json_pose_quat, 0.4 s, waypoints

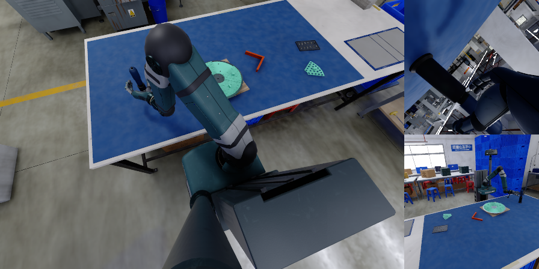R 580 300 121, 100 -7 -1, 7 100 0, 71, tips 15 4 124, 21 90 126, 4 90 125. Base. Camera -7 155 676, 34 -12 -93, -33 -95 0
{"arm": {"position": [0.580, 0.300, 0.121], "rotation": [0.705, 0.025, 0.709, -0.022], "gripper": 0.071, "thumb": [0.015, 0.004, 0.124], "index": [0.021, 0.090, 0.126], "middle": [0.004, 0.090, 0.125]}, "base": [0.000, 0.000, 0.000]}

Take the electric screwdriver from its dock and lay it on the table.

{"arm": {"rotation": [0.705, 0.024, 0.709, -0.021], "gripper": 0.046, "thumb": [0.015, 0.015, 0.124], "index": [0.021, 0.077, 0.126], "middle": [0.004, 0.077, 0.126]}}
